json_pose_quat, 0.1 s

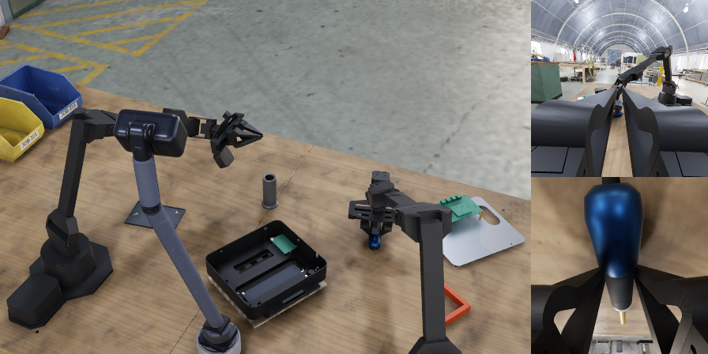R 508 -209 17, 28 7 -96, -26 97 0, 29. L 471 119 260, 0 -99 12, -100 0 0, 6. Camera -810 -521 1282, 70 34 -63, 42 -91 -2
{"right": {"position": [0.508, -0.209, 0.017], "rotation": [0.145, -0.130, 0.981, 0.019], "gripper": 0.029}, "left": {"position": [0.471, 0.119, 0.260], "rotation": [0.529, 0.470, -0.469, 0.528], "gripper": 0.006}}

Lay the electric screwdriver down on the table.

{"right": {"position": [0.508, -0.209, 0.014], "rotation": [0.146, -0.130, 0.980, 0.019], "gripper": 0.024}, "left": {"rotation": [0.529, 0.470, -0.470, 0.528]}}
